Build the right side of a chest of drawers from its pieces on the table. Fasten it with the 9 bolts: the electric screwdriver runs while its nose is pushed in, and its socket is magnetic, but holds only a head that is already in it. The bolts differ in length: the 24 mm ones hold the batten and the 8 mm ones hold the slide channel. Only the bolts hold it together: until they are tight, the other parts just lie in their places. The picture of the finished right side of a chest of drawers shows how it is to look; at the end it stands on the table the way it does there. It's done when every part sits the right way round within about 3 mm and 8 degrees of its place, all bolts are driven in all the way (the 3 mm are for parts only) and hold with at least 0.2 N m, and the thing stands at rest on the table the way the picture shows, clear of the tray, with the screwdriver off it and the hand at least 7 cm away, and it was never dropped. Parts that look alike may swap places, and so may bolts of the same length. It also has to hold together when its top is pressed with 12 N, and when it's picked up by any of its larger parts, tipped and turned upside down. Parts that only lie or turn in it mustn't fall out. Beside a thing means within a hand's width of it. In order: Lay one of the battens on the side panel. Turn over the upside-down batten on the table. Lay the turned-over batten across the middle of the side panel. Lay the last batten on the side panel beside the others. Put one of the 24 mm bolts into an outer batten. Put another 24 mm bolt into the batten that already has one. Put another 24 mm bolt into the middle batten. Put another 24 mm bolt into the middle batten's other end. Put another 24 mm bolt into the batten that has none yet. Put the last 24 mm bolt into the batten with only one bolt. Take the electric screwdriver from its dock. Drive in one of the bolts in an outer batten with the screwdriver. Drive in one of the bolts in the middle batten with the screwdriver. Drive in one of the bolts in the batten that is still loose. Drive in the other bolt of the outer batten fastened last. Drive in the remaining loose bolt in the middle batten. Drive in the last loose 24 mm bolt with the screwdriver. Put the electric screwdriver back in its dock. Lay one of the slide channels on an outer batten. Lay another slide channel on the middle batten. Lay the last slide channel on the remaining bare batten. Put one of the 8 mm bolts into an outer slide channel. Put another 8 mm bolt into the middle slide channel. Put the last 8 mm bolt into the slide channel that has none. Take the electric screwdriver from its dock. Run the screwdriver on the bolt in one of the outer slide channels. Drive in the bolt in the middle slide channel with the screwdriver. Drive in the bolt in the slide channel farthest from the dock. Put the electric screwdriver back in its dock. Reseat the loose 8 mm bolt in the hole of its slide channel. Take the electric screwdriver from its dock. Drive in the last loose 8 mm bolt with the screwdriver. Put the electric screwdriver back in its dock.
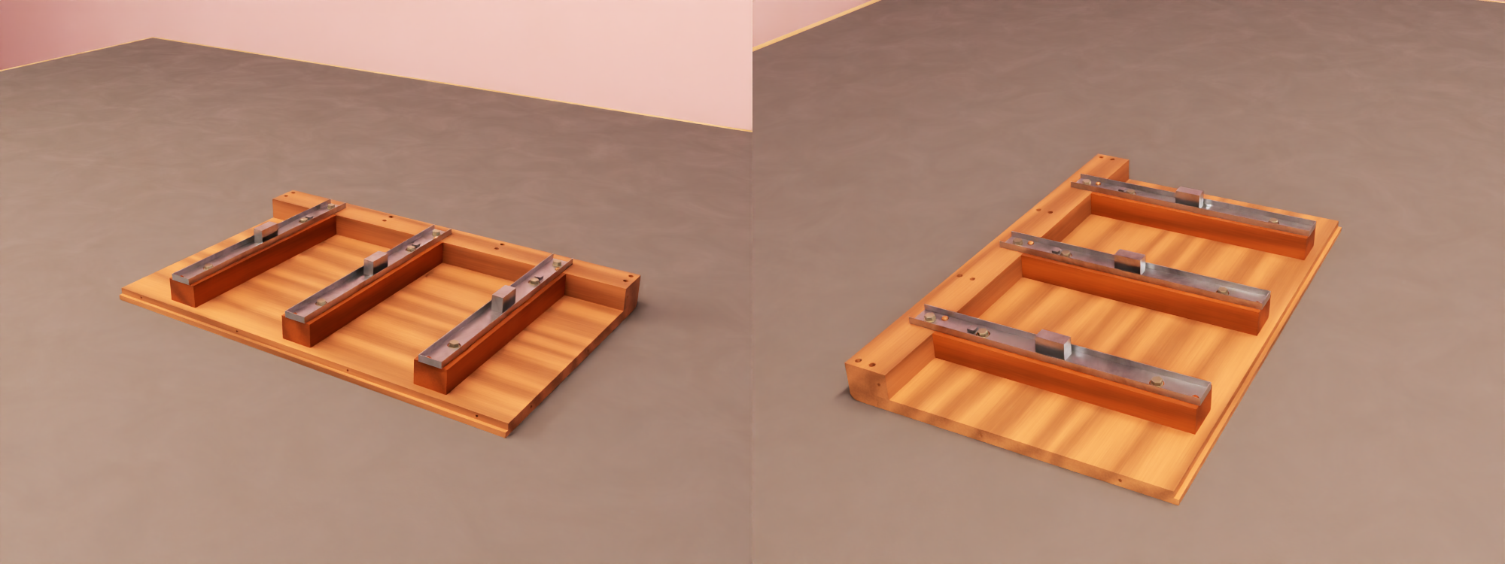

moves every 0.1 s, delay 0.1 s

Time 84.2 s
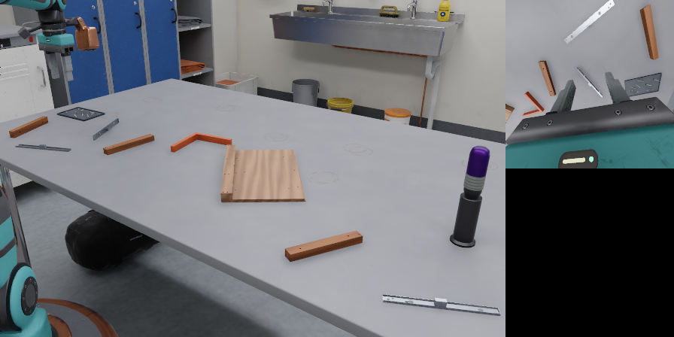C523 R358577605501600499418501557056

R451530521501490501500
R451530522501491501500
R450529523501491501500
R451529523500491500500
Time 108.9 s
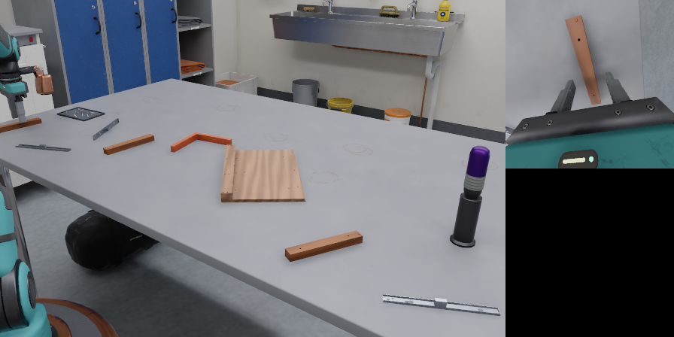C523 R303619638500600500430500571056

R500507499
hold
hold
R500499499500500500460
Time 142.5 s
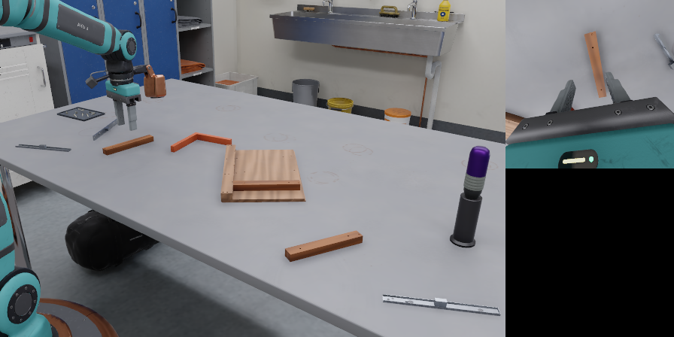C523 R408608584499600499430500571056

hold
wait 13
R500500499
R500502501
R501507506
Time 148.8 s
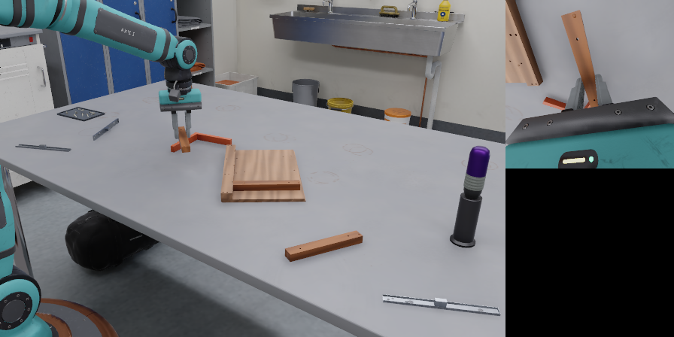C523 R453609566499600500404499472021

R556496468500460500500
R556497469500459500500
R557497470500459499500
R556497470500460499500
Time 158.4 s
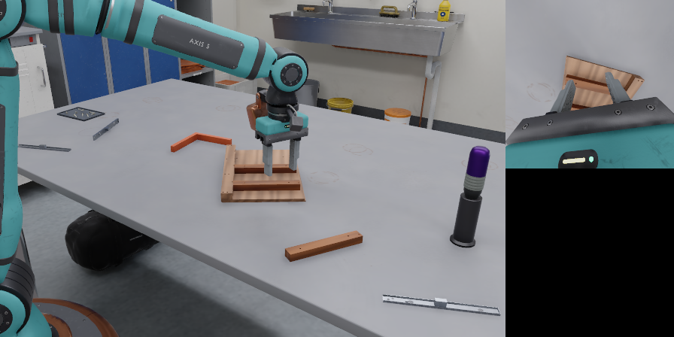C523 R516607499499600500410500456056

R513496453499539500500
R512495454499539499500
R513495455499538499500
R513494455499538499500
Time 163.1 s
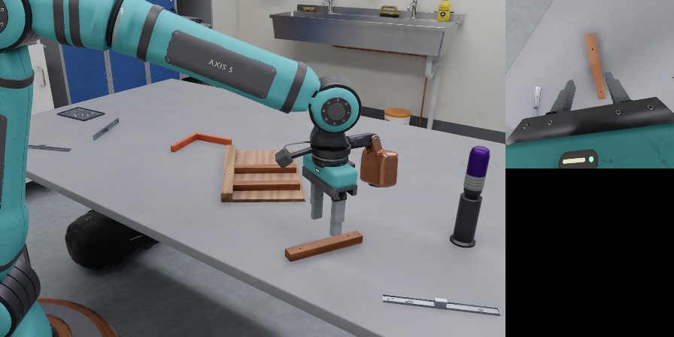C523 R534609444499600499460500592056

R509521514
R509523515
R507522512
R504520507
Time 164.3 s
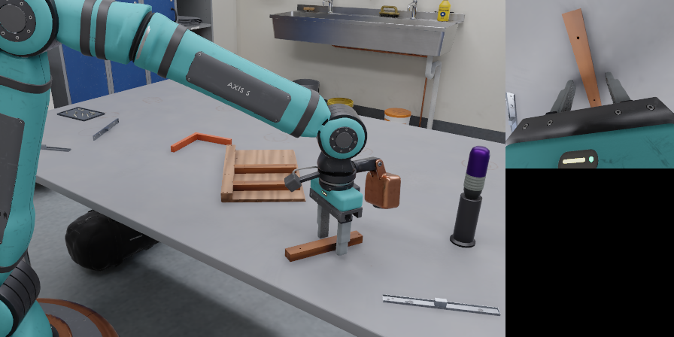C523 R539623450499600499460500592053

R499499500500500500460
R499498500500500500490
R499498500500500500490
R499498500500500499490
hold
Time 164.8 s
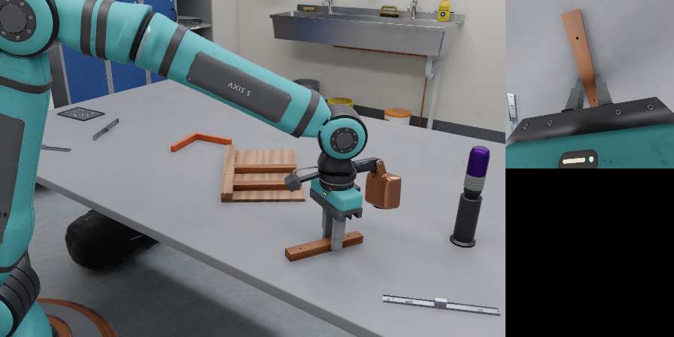C523 R539623450499600499461500592021

hold
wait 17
R499496500
R499492500
R499484502
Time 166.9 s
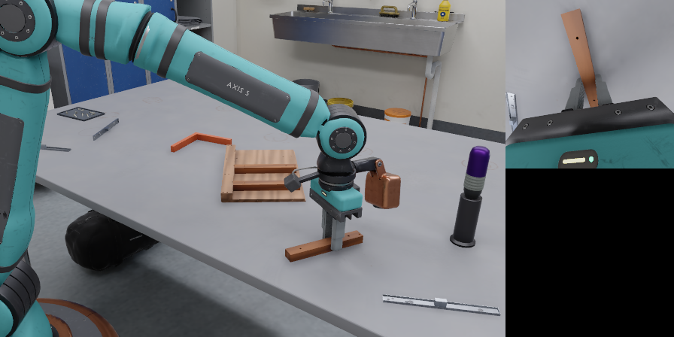C523 R539623450500600499461501592021

R498473504
R496469513500501500500
R493471525500503500500
R489481540500504500500
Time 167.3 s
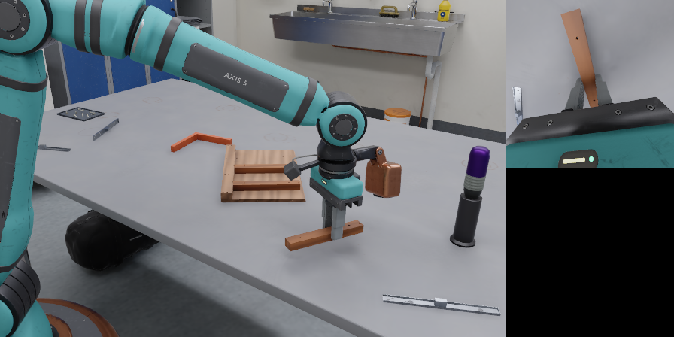C523 R538616451500600499461501592021

R486489551500505501500
R485493558501506500500
R485495560501506500500
R484496561501506500500
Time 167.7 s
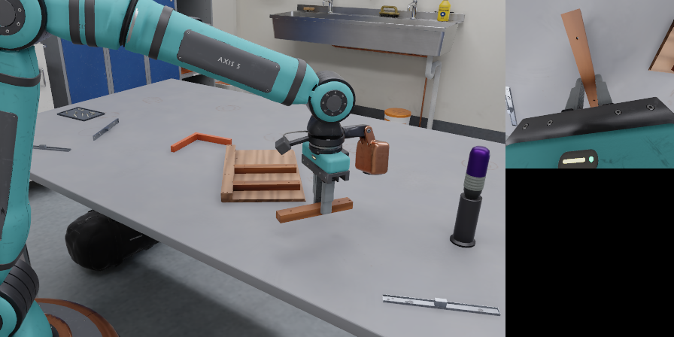C523 R535611467500600499466501594021

R484497561501506500500
R484497562501506500500
R484497562501506500500
R485496563500506500500
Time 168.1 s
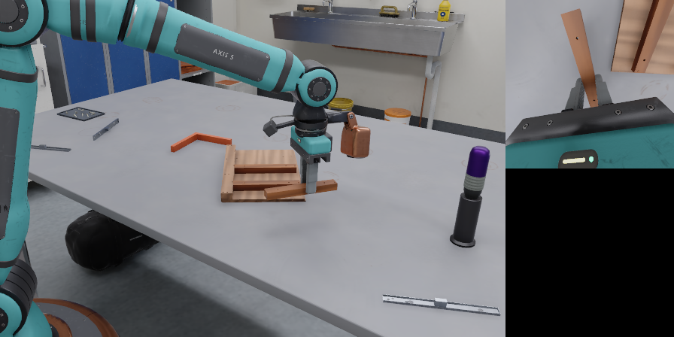C523 R530610488500600500473500596021

R485496563500507500500
R485495563501507500500
R483495562501506500500
R483495561501506500500
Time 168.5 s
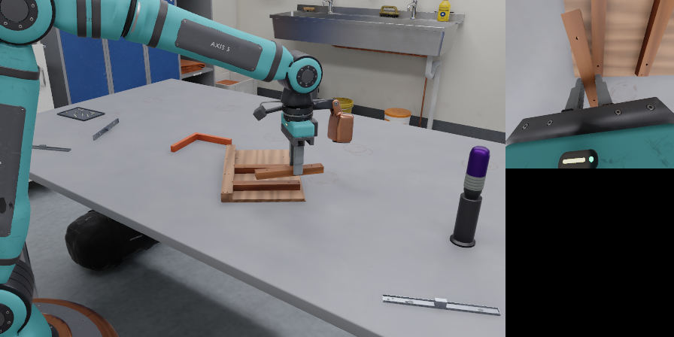C523 R525610510500600499481501598021

R484496560501506500500
R485496560501506500500
R485497561501506501500
R484497562500506501500
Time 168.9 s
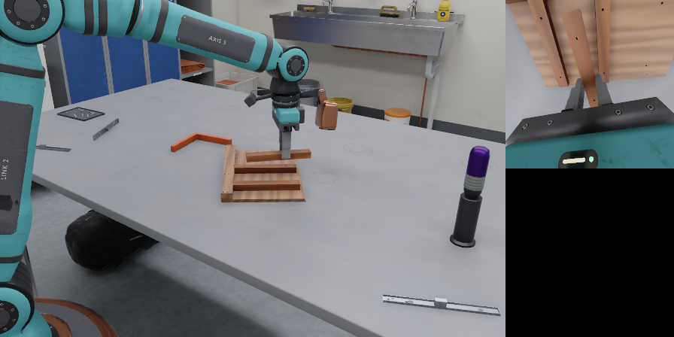C523 R520608531500600500488500599021

R485498562500506500500
R486499556500506500500
R489502547501505500500
R492508533
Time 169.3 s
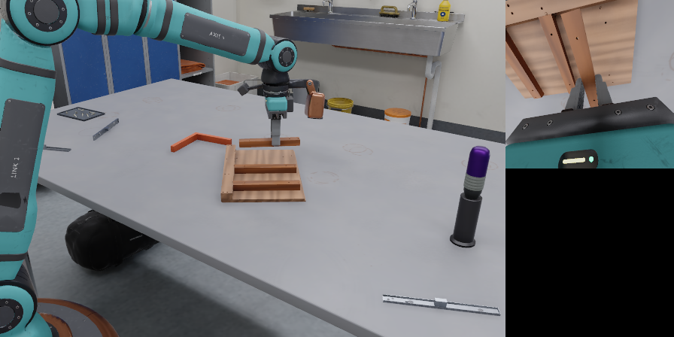C523 R515608553500600499496501600021

R495515518501502500500
R496518507
R498515501
R499508500
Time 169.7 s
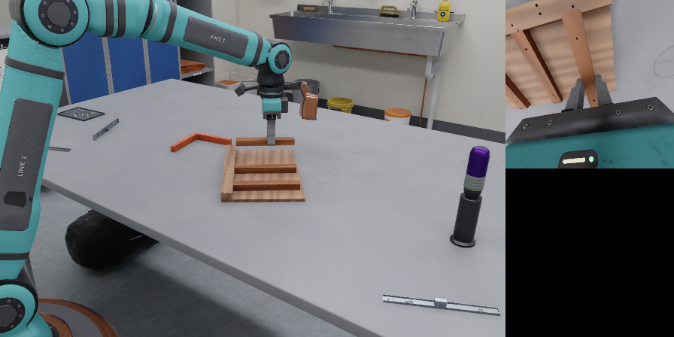C523 R513612561500600500499500600021

hold
hold
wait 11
R500499499
R500503498
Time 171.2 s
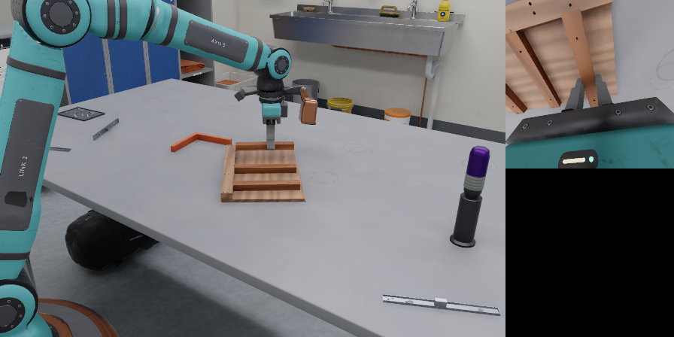C523 R513615562500600500499500600021

R500507498
R499511498499500500500
R499512499
R499510500
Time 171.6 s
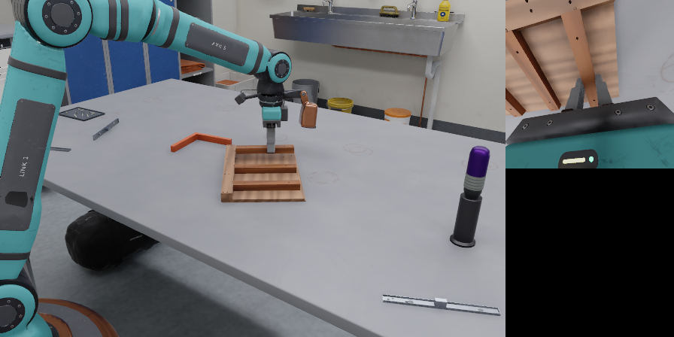C523 R513617561500600500499500600021

R499507500
hold
R499502499
hold
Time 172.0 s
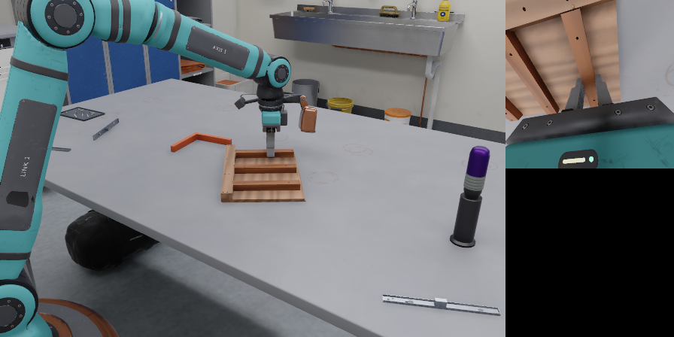C523 R513621561500600499499501600021

hold
R500499499500500499500
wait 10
R500499500500500499519
hold
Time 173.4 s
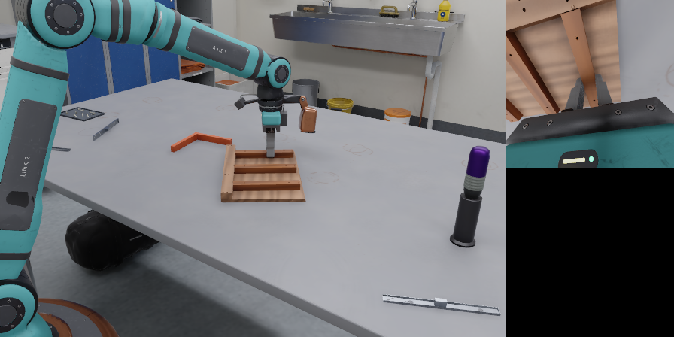C523 R513621561499600499499501600021

hold
R499499499
hold
hold
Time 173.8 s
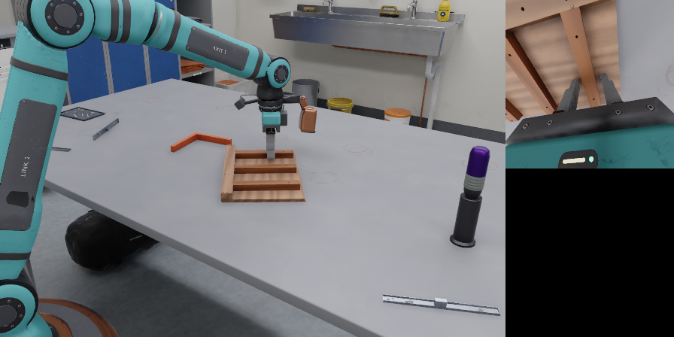C523 R513621561500600499499501600040

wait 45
R500497499
R500494500
R499487500
R497477501
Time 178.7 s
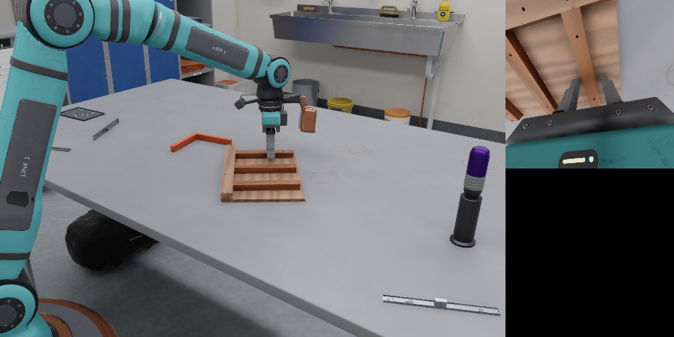C523 R513621561500600499499501600040

R492469503
R482471510
R469480518500499500500
R458490527
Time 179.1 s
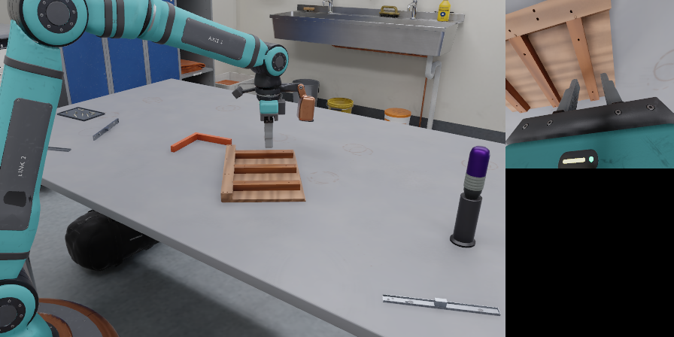C523 R510612563500600499499501600040

R451496531500499500540
R447497533501499500540
R446499533501499501540
R445499533501499501540
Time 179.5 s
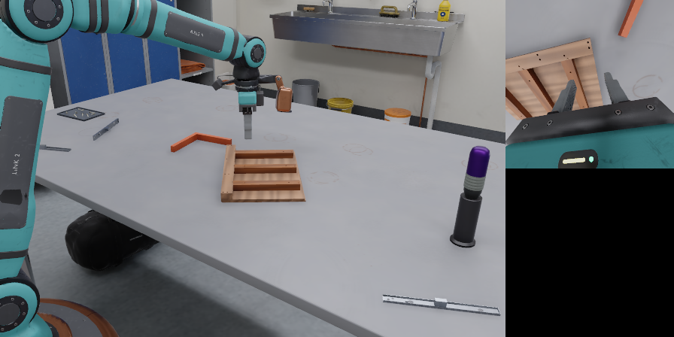C523 R497610571501600499498501600053

R446500533500499501529
R445499533
R446499533
R446498532
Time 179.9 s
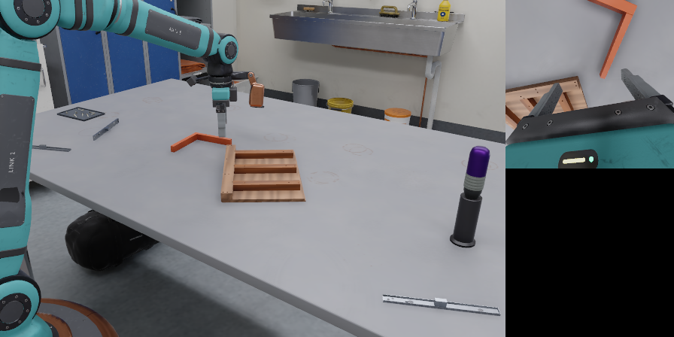C523 R476610585500600499497501600110

R446498531501499500500
R445498531
R445498532
R446498533501499501500
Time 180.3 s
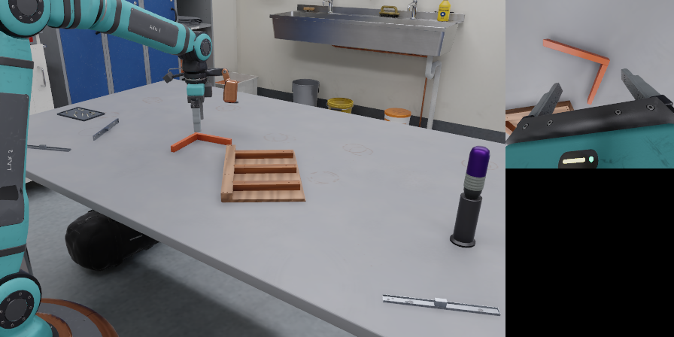C523 R457610596501600499496501600110

R447498533
R447498533
R446498533
R446499533500499501500
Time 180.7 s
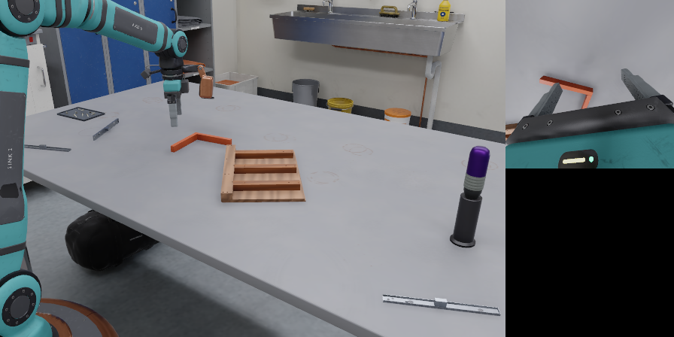C523 R439610608501600500495500600110

R446499533
R446499532
R446498532501499500500
R445499531
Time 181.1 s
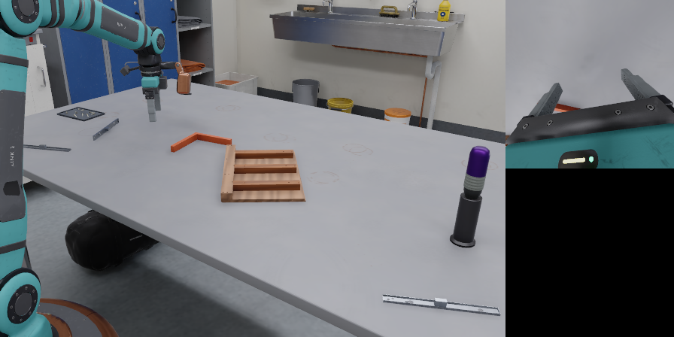C523 R420610620500600499495501600110

R446499532
R446499532500499501500
R446499532
R446499532
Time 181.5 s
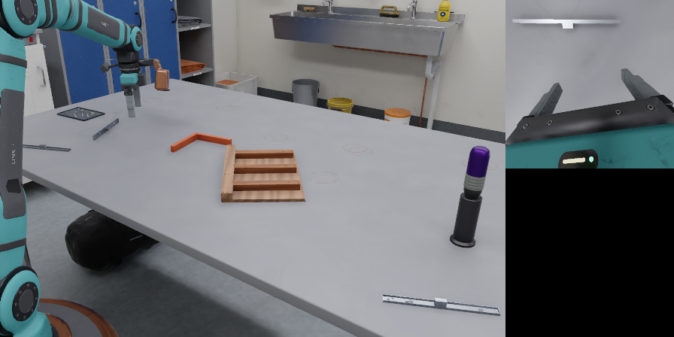C523 R404610631501600500494500600110

R445499531501499501500
R446499532
R446499533
R446498533
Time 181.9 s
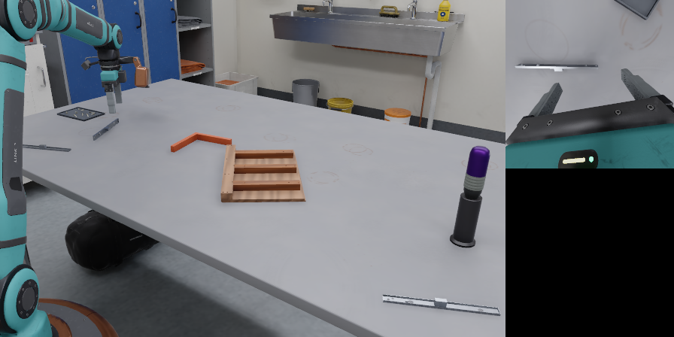C523 R385610642500600500493500600110

R446498533500499500500
R446497532
R446498532
R449498530501499501500
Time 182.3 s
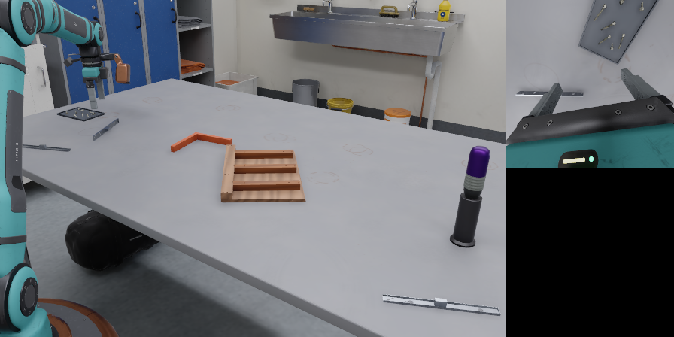C523 R364610656501600500492500600110

R456498527
R470498519
R483499511
hold
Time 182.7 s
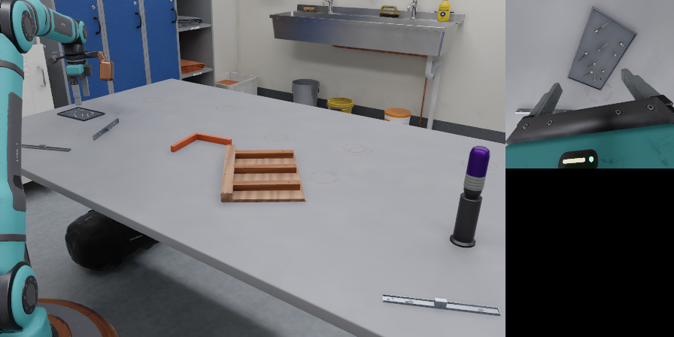C523 R348610666500600500491500600110

R497498500
hold
R499499499
hold
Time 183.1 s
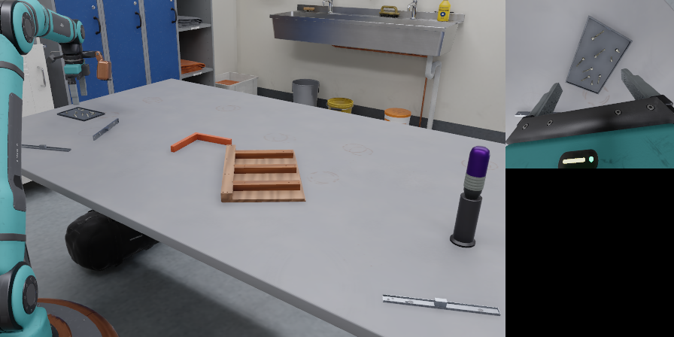C523 R346610667500600500491500600110

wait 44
R500496499
R500493499
R500486499
R501477499500500499500
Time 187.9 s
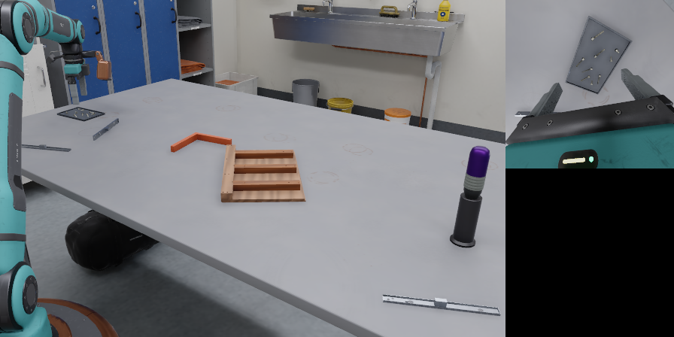C523 R346609667500600500491500600110

R501472500499502495500
R502477502497505488500
R502490503495508481500
R503503505494511473500
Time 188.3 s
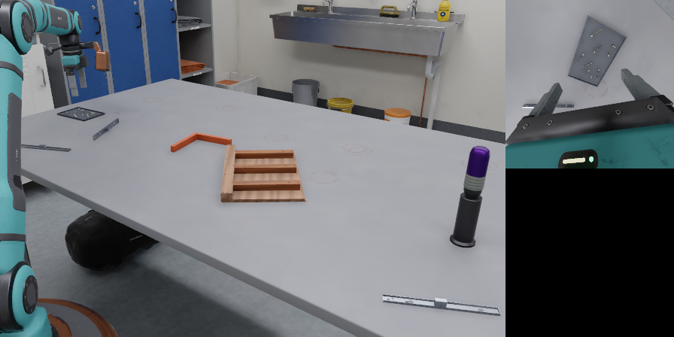C523 R347602667503600500492500600110

R504511506494513468500
R504514506495513465500
R504515506496513464460
R504515506497512463460
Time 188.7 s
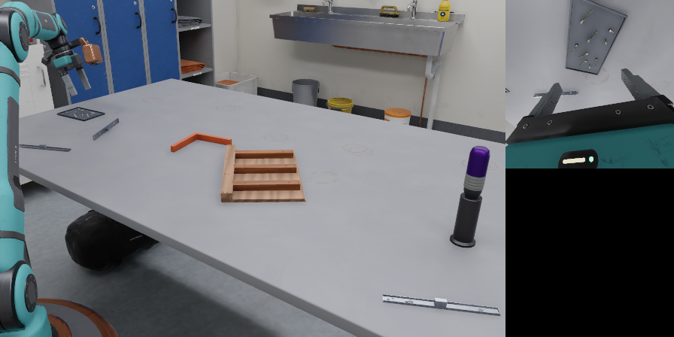C523 R348604670537592489509508599110

R503515506498511464460
R503515506499509469460
R502515504500507476460
R502516502500504485465
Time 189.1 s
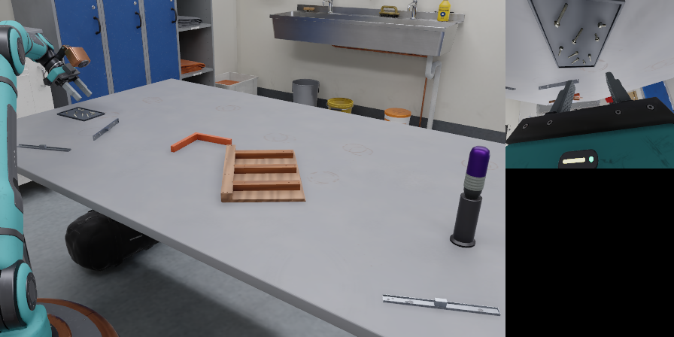C523 R349609672569569479525504597047

R501515501500502492500
R500513500
R500508500
hold
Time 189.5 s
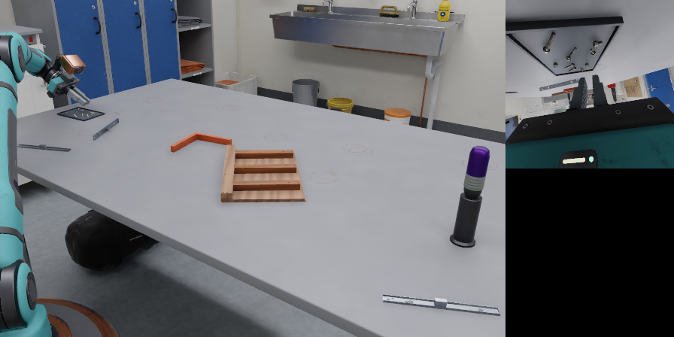C523 R349615673577559477529500596012

R500500499
hold
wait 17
R500499499
R502501498
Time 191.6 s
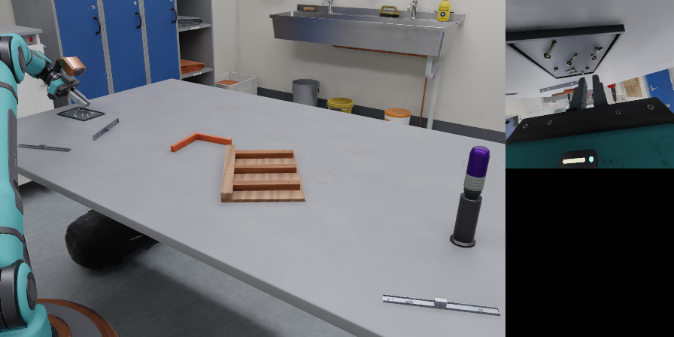C523 R349616673577559476529500596012

R503502497
R504503497
R504503497
R504503497
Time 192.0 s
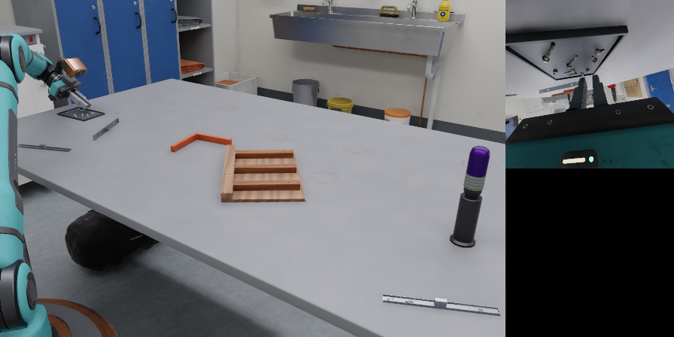C523 R350617673577559476529500596012

R504503497
R503503498
R503504498
R502505499
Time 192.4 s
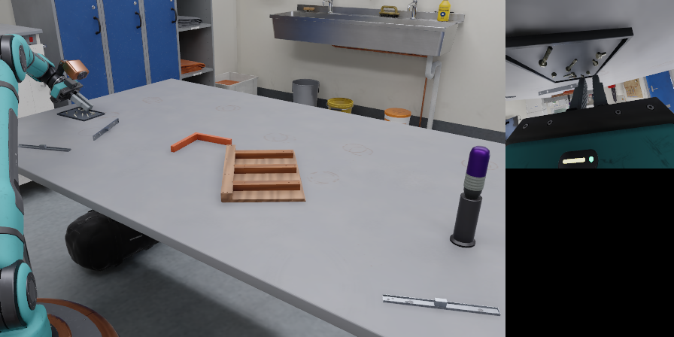C523 R352619672577559477529500596012

R502504499
R501503499
R500502499
R500501498
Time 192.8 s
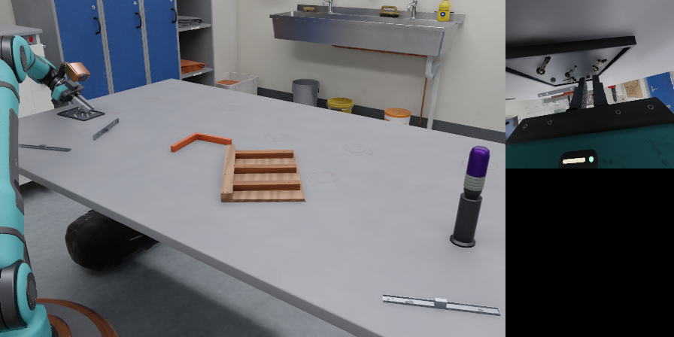C523 R352621672577559476529500596012

R500500499
R500500499500500500488
hold
hold
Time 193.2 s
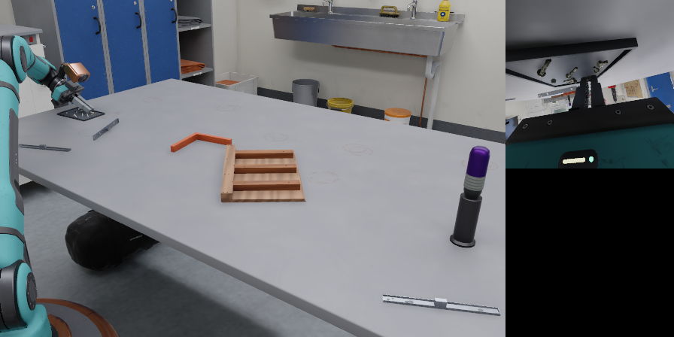C523 R352622672577559476529500596006

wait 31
R500497499
R500492499
R502481497
R505468493501500501500
R515465483502500503500
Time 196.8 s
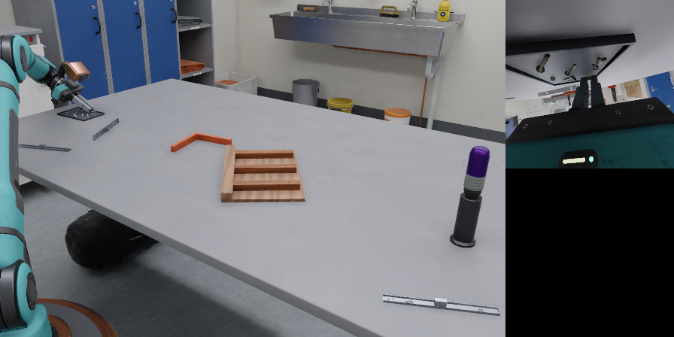C523 R353621672577559476529500596006

R527470472502500506500
R539482463502500509500
R545490459502500511500
R547495457503500512500
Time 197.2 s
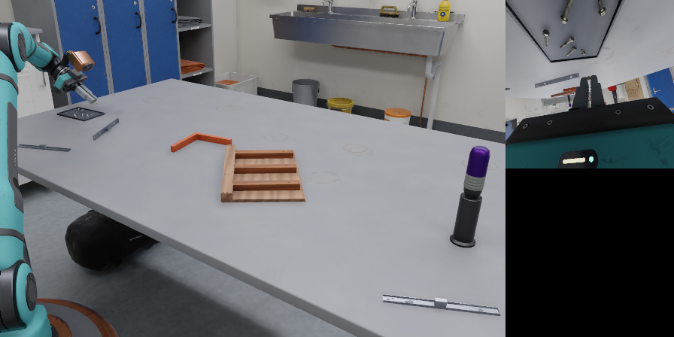C523 R361610665574564478529500596006

R548497455503500511500
R548497454503499511500
R547497454503499511500
R547496454503500512500
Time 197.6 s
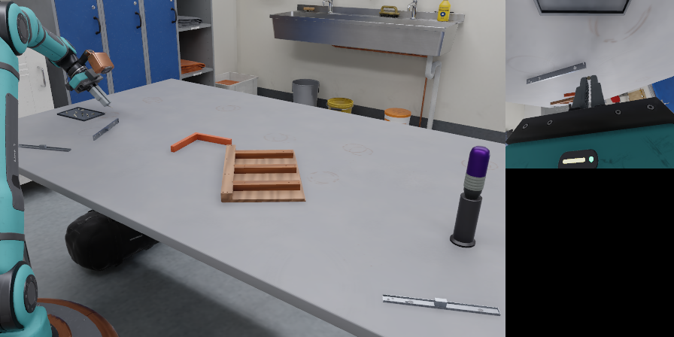C523 R377609649564574480528501596006

R547495455503500511500
R547496456503500511500
R547497457503499511500
R547498456503500511500
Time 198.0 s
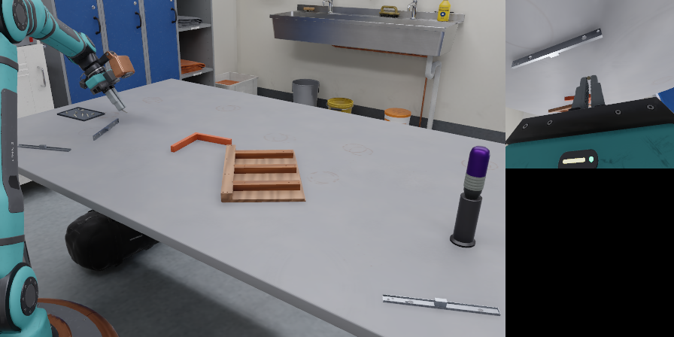C523 R392609636555582483528501596006

R548497455503500511500
R548496455503500511500
R548496455503499511500
R547497455503499511500
